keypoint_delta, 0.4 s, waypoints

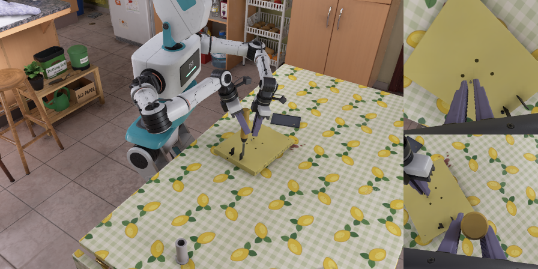R 162 903 1218, 40 91 5, 13 0 -99, 31. L 231 1071 1411, -15 99 0, 10 1 -99, 13. Base. Camera 1153, -1 61 79, 100 2 0

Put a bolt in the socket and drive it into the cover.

R500499500504500470495500531 L499520501496499498497500498 B500500500
